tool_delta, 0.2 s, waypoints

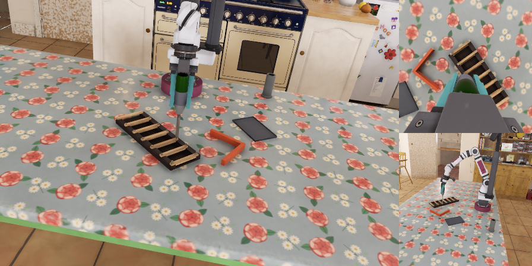R 1 493 982, 0 97 -23, -100 0 0, 37. Camera 644, 6 51 86, 99 -12 0

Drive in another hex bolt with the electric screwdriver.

R497502501500500500463
